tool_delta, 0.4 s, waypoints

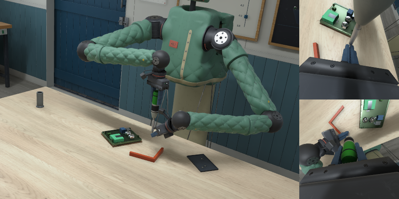R 91 635 1693, 0 100 0, -65 0 76, 36. L 99 814 1682, -53 66 53, 72 3 69, 2. Base. Camera 898, 3 35 94, 100 -9 0

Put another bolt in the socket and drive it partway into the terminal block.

R501499504501499560490 L500500500500500500498 B500500500
